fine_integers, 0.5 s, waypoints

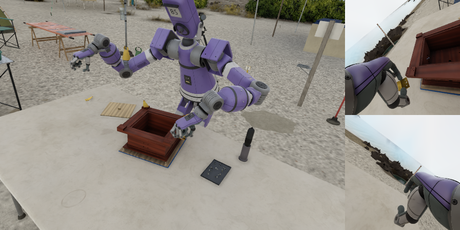R 578 -373 321, 34 -3 -94, 94 -9 34, 24, tips 17 20 106, 17 74 107, 6 43 74, -10 40 66. L 522 306 178, 3 -3 -100, -79 61 -4, 14, tips 17 -27 107, 18 -66 108, 6 -45 63, -10 -43 56. Base. Camera 1232 750 763, -71 -51 -49, -61 79 7
57816,-37253,32128,21193,19309,3345,2380,1652,2010,10598,1665,7446,10742,606,4334,7408,-1005,4011,6591,52204,30603,17784,-13856,28014,-597,1369,1724,-2650,10680,1768,-6557,10841,638,-4482,6264,-1021,-4286,5559,0,0,0

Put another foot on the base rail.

57856,-37290,32073,21196,19316,3349,2418,1645,2010,10590,1669,7434,10740,607,4336,7418,-1008,3971,6577,54634,25189,16103,-15690,26953,-626,0,1693,-3113,10411,1927,-5669,10444,639,-4405,6323,-1017,-4235,5569,-7,15,0
